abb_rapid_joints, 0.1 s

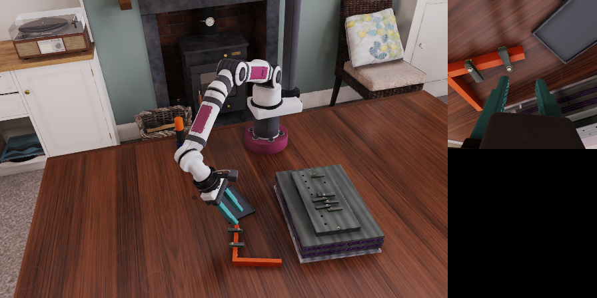R joints 42 60 63 0 87 49, 417 -240 834, 10 46 -88, -81 56 19, 33. Camera 1127 -416 1604, -79 17 -59, 25 97 -5
MoveAbsJ [41.8,59.6,63.2,-0.3,87.0,48.9], vmax, fine, tool0;
g_MoveTo 33.3;

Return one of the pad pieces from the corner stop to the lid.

MoveAbsJ [34.9,59.3,59.8,-16.2,86.8,55.1], vmax, fine, tool0;
g_MoveTo 29.3;
